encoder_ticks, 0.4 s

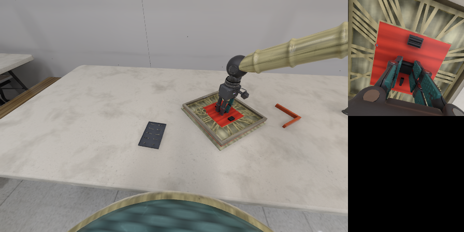R joints 139 35 35 114 -59 -59 15, 673 -193 808, 1 0 -100, -59 81 0, 28. Torso joints 412. Base. Head 6 44. Camera 132 9 1263, 71 8 -70, 11 -99 0
3628,2442,2448,3344,1380,1380,2216,28,412,0,0,2048,2119,2553

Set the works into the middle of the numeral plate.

3628,2444,2449,3343,1381,1379,2209,42,412,0,0,2048,2119,2554
